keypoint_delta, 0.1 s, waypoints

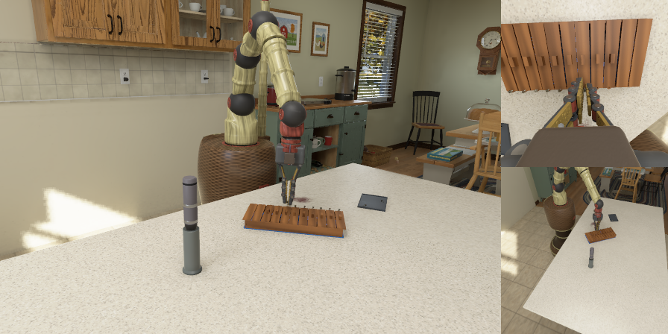R 132 408 1096, -1 100 0, -98 -1 17, 5. Base. Camera 474, 0 27 96, 100 -2 0

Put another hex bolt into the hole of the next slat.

R501502504493499500502499499 B500500500
